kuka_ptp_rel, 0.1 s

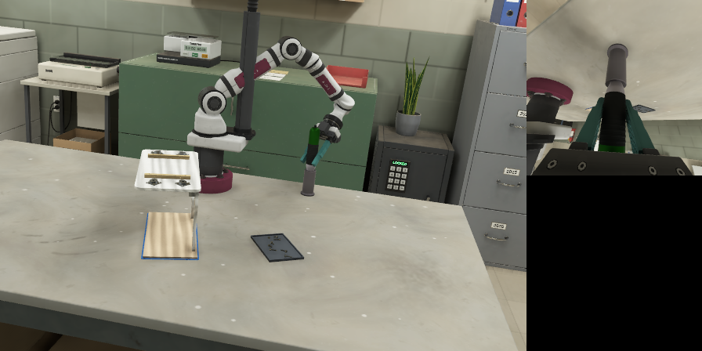R joints -116 47 88 -55 101 125, -48 331 120, 62 -34 -71, 49 87 1, 35. Camera 1778 473 669, -94 -15 -32, -19 98 9

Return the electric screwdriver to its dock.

GRIP(56.1)
